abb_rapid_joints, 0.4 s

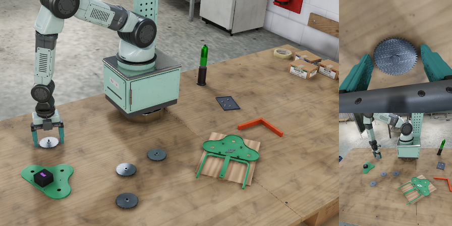R joints 80 56 -7 117 39 9 -106, 24 -428 774, 0 0 -100, 28 96 0, 84. Camera 1353 -860 1736, -68 51 -52, 57 82 5
MoveAbsJ [80.5,56.2,-6.8,117.2,38.9,8.6,-106.5], vmax, fine, tool0;
g_MoveTo 84.2;

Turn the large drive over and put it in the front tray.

MoveAbsJ [79.5,54.5,-7.8,118.0,38.5,9.8,-105.8], vmax, fine, tool0;
